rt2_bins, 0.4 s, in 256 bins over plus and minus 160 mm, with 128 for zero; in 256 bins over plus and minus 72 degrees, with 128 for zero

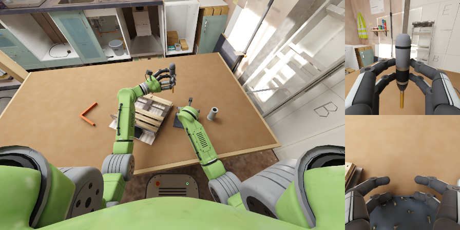R 535 -98 778, 61 -11 -78, -19 -98 -1, 46, tips 18 -31 131, 18 31 131, -18 30 131, -18 -31 131. L 618 3 1000, 57 -82 0, -82 -57 0, 23, tips 18 20 145, 18 -20 145, -18 -19 146, -18 20 146. Base. Head 0 58. Camera 103 0 1433, 53 0 -85, 0 -100 0

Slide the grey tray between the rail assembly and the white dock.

0 128 128 132 128 128 128 162 128 128 128 128 128 128 128 129 128 128 128 127 128 128 128 128 128 128 237 128 128 128 128 128 128 128 128 128 128 128 128 128 128 128 128 128
